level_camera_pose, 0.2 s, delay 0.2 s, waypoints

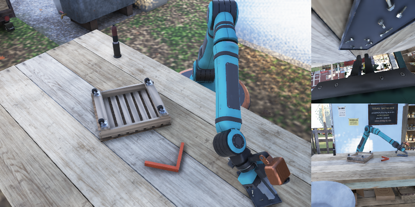R 375 847 465, 64 61 -47, 60 -1 80, 10. Base. Camera 889, -1 68 73, 100 1 0
R594712366564561453560499580010 B500500500

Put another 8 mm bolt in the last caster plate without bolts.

R594714366565559452559500581010 B499500500
